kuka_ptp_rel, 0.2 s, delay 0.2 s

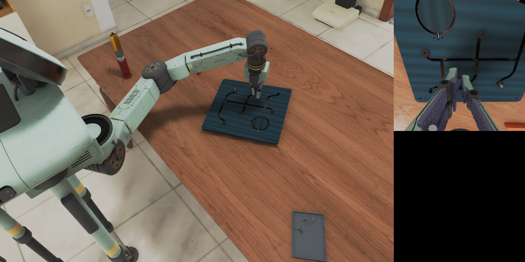R joints -35 88 74 75 -77 -103 109, 858 9 87, 10 7 -99, -55 83 0, 6. Torso joints 583. Base. Camera 178 -699 1014, 31 57 -76, 80 -58 -11

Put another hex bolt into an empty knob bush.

PTP_REL {A1 0.98, A2 -1.14, A3 -0.39, A4 -5.44, A5 -1.42, A6 -1.53, A7 3.75}
GRIP(0.0)
